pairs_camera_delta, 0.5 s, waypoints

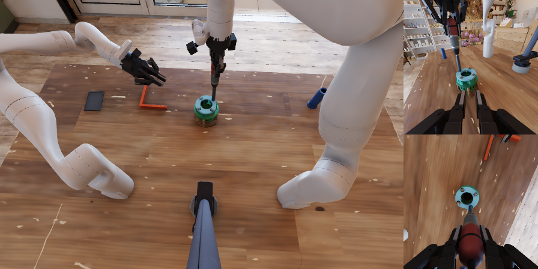R 49 -232 701, 0 46 89, -21 -87 44, 32. L -172 -220 801, 87 48 13, -41 84 -36, 17. Camera 806, 0 -45 -89

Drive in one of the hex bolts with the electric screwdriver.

R: position x=+1 y=+3 z=+8 rotation rx=+0.3 ry=+0.2 rz=+0.0 grip=-32 | L: position x=+0 y=+0 z=+0 rotation rx=+0.0 ry=+0.2 rz=+0.1
